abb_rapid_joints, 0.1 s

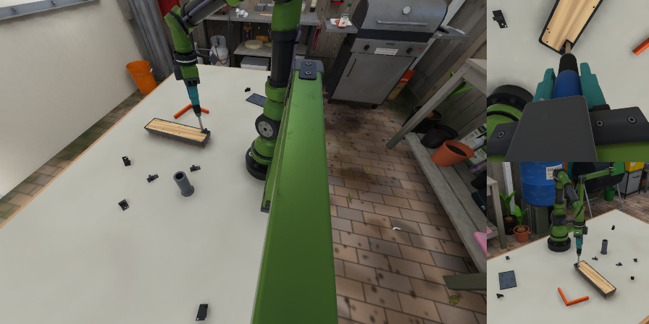R joints 26 -2 9 116 -18 76 -76, 308 -85 208, 4 2 -100, 59 -81 1, 34. Camera -3 427 540, 14 -60 -78, -97 -23 0
MoveAbsJ [26.5,-2.0,9.3,116.0,-18.3,75.5,-75.9], vmax, fine, tool0;
g_MoveTo 34.4;

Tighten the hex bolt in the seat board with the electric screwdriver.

MoveAbsJ [26.4,-2.1,9.4,116.7,-18.1,74.3,-75.2], vmax, fine, tool0;
g_MoveTo 24.1;
